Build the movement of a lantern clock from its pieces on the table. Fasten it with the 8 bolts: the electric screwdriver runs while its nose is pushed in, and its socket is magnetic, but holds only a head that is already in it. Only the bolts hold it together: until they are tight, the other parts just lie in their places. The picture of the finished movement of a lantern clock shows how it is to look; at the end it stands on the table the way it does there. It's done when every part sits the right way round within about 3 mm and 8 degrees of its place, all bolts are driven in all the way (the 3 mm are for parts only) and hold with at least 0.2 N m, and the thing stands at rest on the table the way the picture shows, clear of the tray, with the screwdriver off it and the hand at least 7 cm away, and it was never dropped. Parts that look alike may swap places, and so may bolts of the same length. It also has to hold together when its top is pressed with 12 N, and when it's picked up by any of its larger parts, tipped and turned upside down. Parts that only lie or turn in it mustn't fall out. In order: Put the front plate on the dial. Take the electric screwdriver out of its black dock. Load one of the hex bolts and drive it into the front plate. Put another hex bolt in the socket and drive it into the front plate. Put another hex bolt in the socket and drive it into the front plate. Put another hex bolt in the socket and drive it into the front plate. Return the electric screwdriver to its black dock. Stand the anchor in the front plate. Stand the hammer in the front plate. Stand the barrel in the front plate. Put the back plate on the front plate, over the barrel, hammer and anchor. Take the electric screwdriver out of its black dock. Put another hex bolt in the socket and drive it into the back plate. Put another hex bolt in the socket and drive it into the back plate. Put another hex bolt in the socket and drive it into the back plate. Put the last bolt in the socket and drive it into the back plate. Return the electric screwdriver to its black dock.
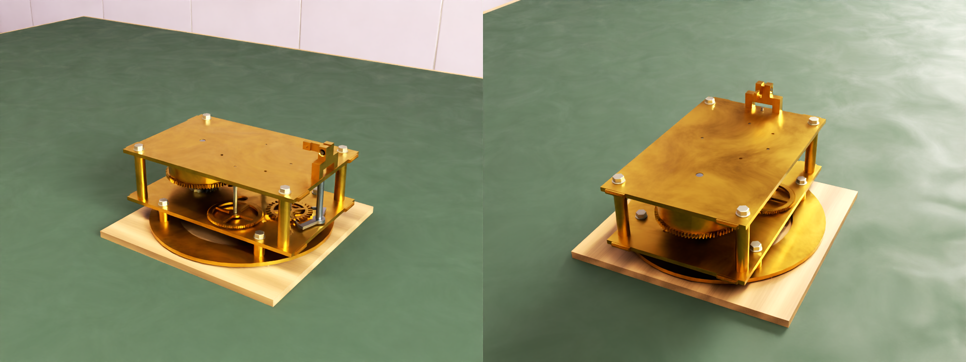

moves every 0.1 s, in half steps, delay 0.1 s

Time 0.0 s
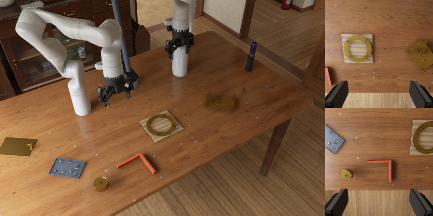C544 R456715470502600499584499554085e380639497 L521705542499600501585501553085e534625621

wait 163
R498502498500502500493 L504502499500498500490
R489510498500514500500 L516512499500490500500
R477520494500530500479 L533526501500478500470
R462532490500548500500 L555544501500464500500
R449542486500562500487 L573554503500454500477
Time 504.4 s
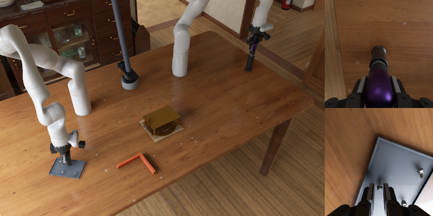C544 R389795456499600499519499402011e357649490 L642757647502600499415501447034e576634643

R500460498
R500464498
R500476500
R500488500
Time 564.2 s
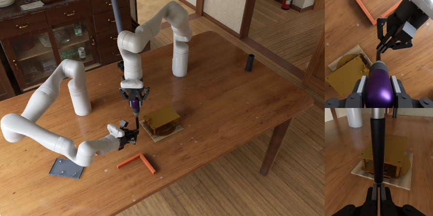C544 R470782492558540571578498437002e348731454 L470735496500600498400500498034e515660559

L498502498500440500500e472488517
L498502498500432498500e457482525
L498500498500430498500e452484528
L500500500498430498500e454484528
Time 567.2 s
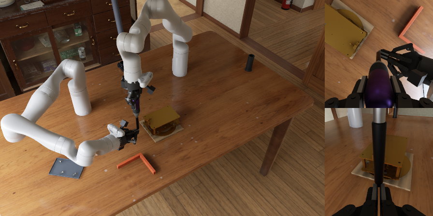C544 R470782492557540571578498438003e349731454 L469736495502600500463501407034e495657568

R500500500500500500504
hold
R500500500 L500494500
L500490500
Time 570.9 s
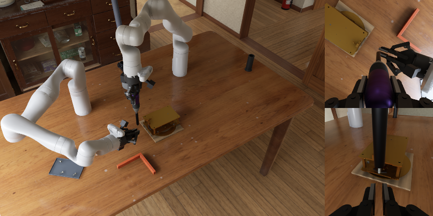C544 R469782492557541571578500437010e348730454 L470728495502600500463501407034e496657568

R443498471497514535500 L553492516
R421500462495518547504e470386525 L574494523
R408498454494524552500 L581508526
R402498455492528554500 L571520523
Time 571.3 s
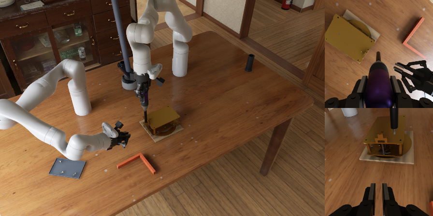C544 R453782484550560562566520427010e342708459 L483728499501600500463500407034e503648575

R402498455492530552500 L543534515
R404498455492532550500 L517536507
R404498457489534548500 L501526504
R404496457487536547500
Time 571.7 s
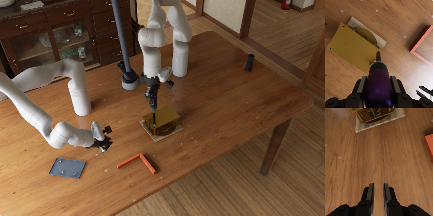C544 R432782474538580547536534413014e340681471 L489736502502600500463501407034e505646577

R400498459487538543500
R397498462484540541503
R396496468482540539500e516410572
R396496472480542538500
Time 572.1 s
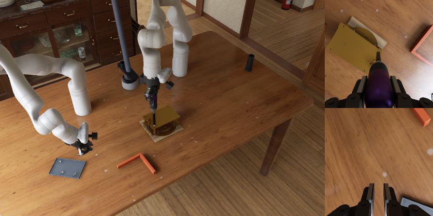C544 R409782466523593529499530404015e342661485 L489735501502600500463501407034e505646577

R395498478477544536497
R394500484477544534500
R397502488474544530500
R403506491474542524500
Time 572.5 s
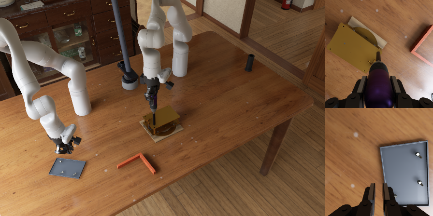C544 R387782462505600508462510408012e349645501 L489735501502600500463501407034e505646577

R436518494482528515500
R471534498491512507500
R498530500
hold
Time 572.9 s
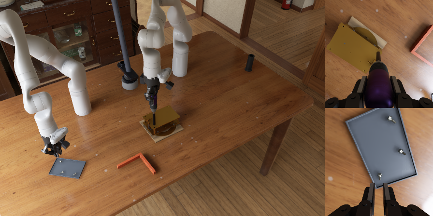C544 R378787462499600500450499413012e353643502 L489735501502600500463501407034e505646577

hold
R502500500
hold
hold
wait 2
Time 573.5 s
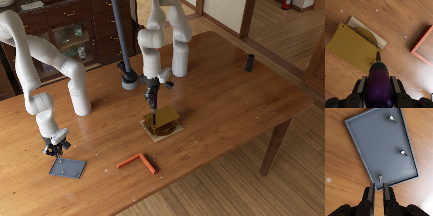C544 R378787462498600499451499413012e353642502 L489735501502600500463501407034e505646577

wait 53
R500502500 L500500500
R498510500e492510489 L500508498
R498522500 L498514498
R498534498 L498514498
R499540496
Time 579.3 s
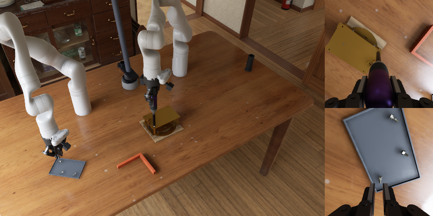C544 R378790461498600499451499413012e352645499 L489738501502600500463501407034e505647577

R500536500 L500502500
R502526502 L500502500
R500514500 L500504500
R498508498 L500502500
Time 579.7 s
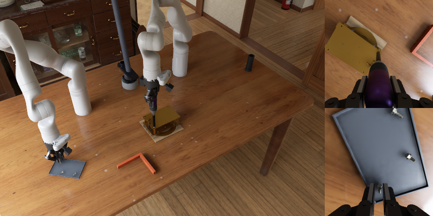C544 R378797461498600500451499413012e353648494 L489739501502600500463501407034e505647576

hold
hold
hold
R500500500500500500496
hold
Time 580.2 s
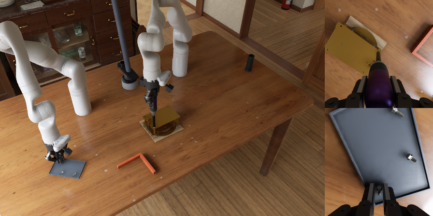C544 R378797461498600500451499413012e353648493 L489739501502600500463501407034e505647576

hold
hold
R500502500500500500497
hold
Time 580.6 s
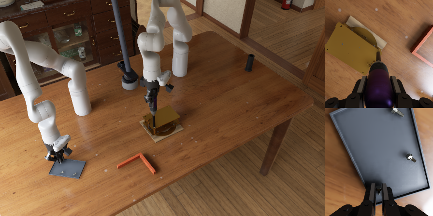C544 R378797461498600500451499413007e353648493 L489739501502600500463501407034e505647576

R500502500
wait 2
R503502495
R505502491
R508502487
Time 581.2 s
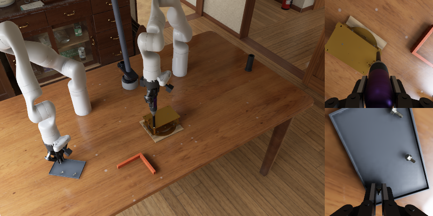C544 R378797460498600500451499413007e353648493 L489739501502600500463501407034e505647576

R508502489500500500505
hold
R502502498
hold
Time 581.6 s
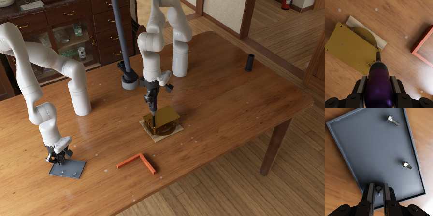C544 R379798459498600500451499413012e354649492 L489739501502600500463501407034e505647576

hold
hold
R500498500
R500490500
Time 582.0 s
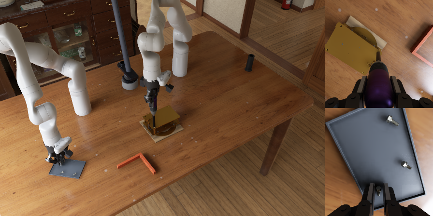C544 R379798459498600500451499413012e354649492 L489739501502600500463501407034e505647576

R502478500500500500497
R500464498
R500458500
R498462500
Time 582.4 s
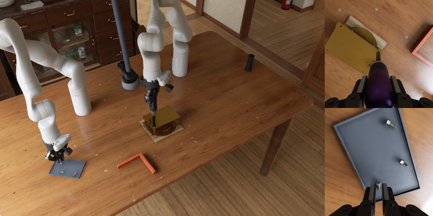C544 R379791458498600499451498413009e353645497 L489739501502600500463501407034e505647576

R502472500
R500486500
hold
hold
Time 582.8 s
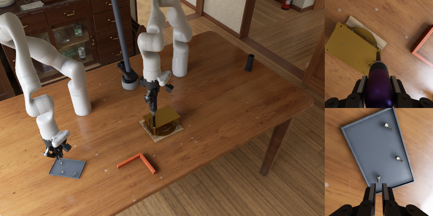C544 R379787459498600499451499413009e353644500 L489739501502600500463501407034e505647576

R500500500
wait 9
L500500500
L500506500
L500512500
L500514500
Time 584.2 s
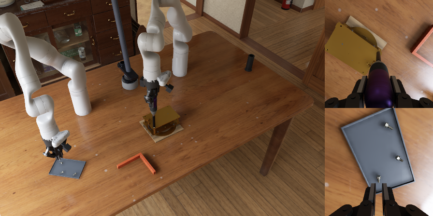C544 R379787459498600500451499413009e353644500 L489740501502600500463501407034e505647576

L500514500
hold
hold
hold
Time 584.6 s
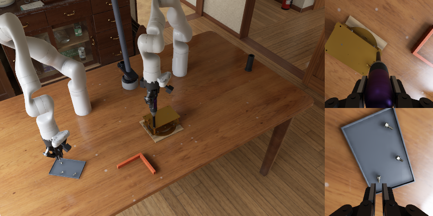C544 R379787459498600500451499413009e353644500 L489740501502600500463501407034e505647576

hold
L500512500
L500516500
L500518500
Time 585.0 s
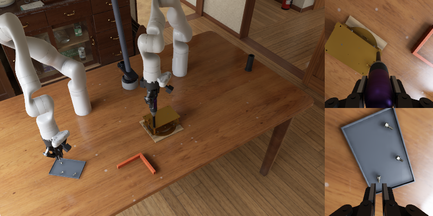C544 R379787459498600500451499413009e353644500 L489741501502600500463501407034e505647576

L500518500
L500518500
L500518500
L500520500
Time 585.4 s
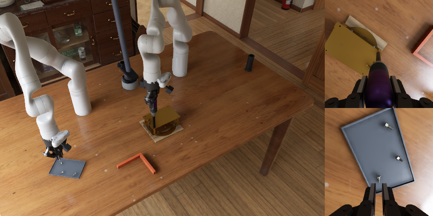C544 R379787459498600500451499413009e353644500 L489741501502600500463501407034e505647576

hold
L500520500
hold
L500522500
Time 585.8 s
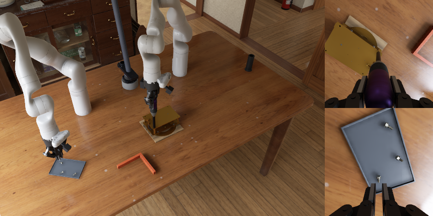C544 R379787459498600500451499413009e353644500 L489741501502600500463501407034e504647576

hold
hold
hold
hold
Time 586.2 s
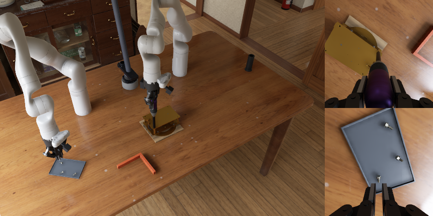C544 R379787459498600500451499413009e353644500 L489742501502600500463501407034e504647576

hold
L500520500
L500520500
hold
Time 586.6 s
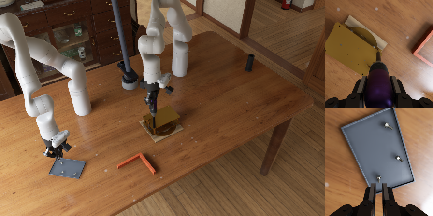C544 R379787459498600500451499413009e353644500 L489742501502600500463501407034e504647576

L500522500
hold
hold
hold
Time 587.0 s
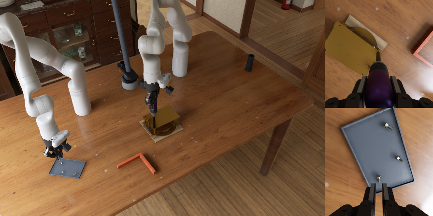C544 R379787459498600500451499413009e353644500 L489742501502600500463501407034e505647576

hold
hold
hold
hold
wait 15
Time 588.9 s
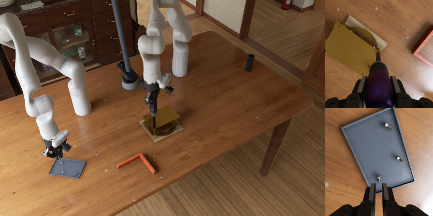C544 R379787459498600500451499413009e353644500 L489742501502600500463501407034e504647576

hold
hold
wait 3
R498498500500500502500
R494490503506498509500
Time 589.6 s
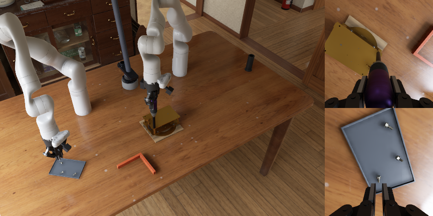C544 R379787459498600500451499413009e353644500 L489742501502600500463501407034e504647576

R489482506508496515500
R487486506511494520500
R485496506511496520500
R493512505508496513500
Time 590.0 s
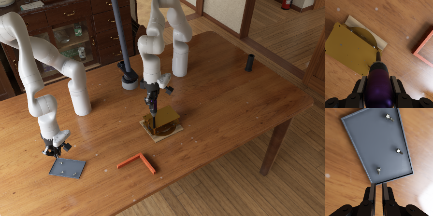C544 R377784460487599505453499412009e360643497 L489742501502600500463501407034e504647576

R497522505
R500518502
hold
hold
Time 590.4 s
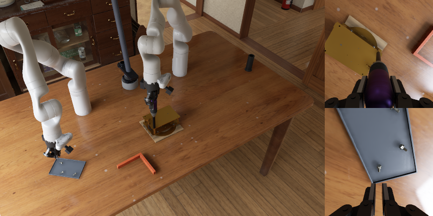C544 R376787461483598508454499411009e361645494 L489742501502600500463501407034e504647576

hold
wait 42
L498524500
hold
hold
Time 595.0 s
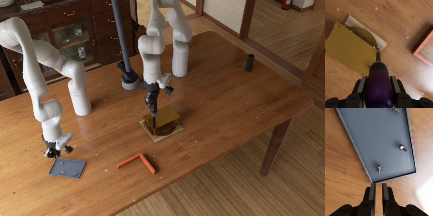C544 R376787461483598508454499411009e361645494 L489742501502600500463501407034e504647576

hold
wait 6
R500502500 L500522500
R500510500 L500506500
R500522500e495514483 L498486500
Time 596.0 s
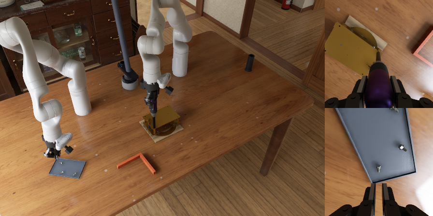C544 R376788460483598508454499411009e361645493 L489742501502600500463501407034e504647576

R500534502 L485454494498500500500
R500542502 L466432489
R502538500 L436436480
R500528500 L415474477498500500500
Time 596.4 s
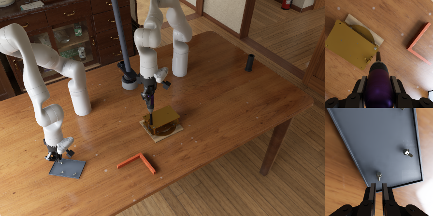C544 R376796461483598508454500411009e361650487 L482730499502600499463499407034e502648575

R500514498 L420502478
R500508500 L440500481
L470496489
R500502500500500500497 L487500496
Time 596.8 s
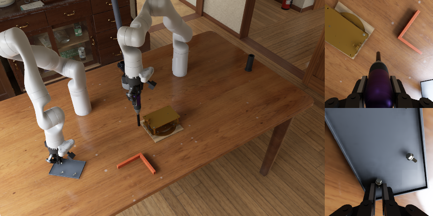C544 R376798461483598508454499411009e361651486 L469731495502600499463500407034e496656570

hold
hold
hold
hold
hold
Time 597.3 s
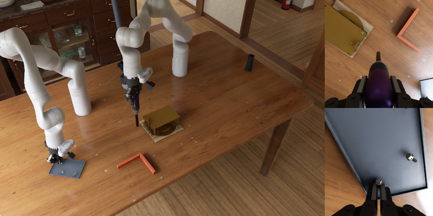C544 R376798460483598508455499411003e361651486 L469731495502600498463499407034e496656569

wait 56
R500502500500502500503 L500494502
L500486502
L500482502
L500488502
hold
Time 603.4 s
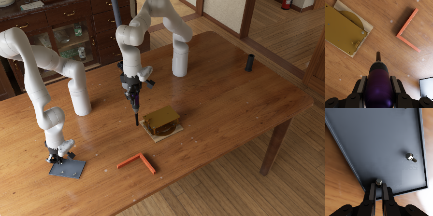C544 R376798460483598508454499411008e361651486 L469728495502600498463499407034e496656570

R498502500500500500495 L500498500
hold
hold
R500502500500500500495
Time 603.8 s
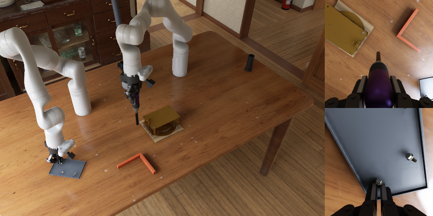C544 R376798460483598508454499411003e361651486 L469728495502600498463499407034e496656570

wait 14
R500500500
R500486500
R502466502
R516444499507498493500e467486534
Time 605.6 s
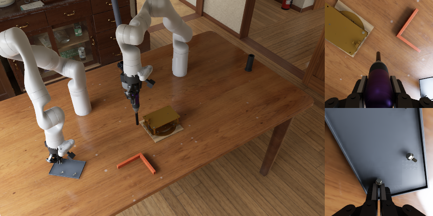C544 R376796461483598508454499411002e361649488 L469728495502600499463499407034e496656570

R535436505518494483500
R556454509530490469500
R577484512538488460500
R589500514543486451500e424602431
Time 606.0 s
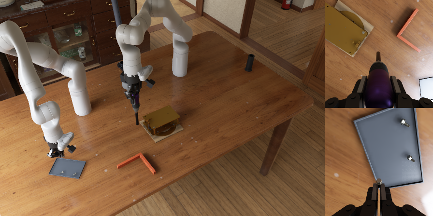C544 R385785462497598520460518410002e350654488 L469728495502600498463499407034e496656570

R600498515544484444500
R600498521541482441500
R605498524535480440500
R604496530527478441500
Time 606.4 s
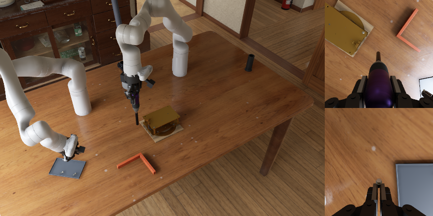C544 R406785466528583549486554417002e338678474 L469728495502600498463499407034e496656570

R603494536521476444500e478624449
R600492543514476445500
R598492543507478444500
R596494543499478445500
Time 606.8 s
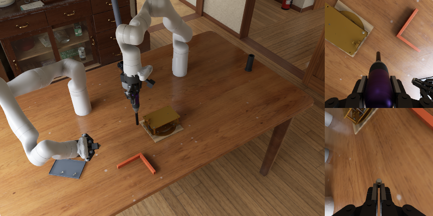C544 R428783474547560565523562425002e335701465 L469728495502600498463499407034e496656570

R596496543494478446500
R598496543486476448500
R594496542478476449500
R591498540472476450500e531574477
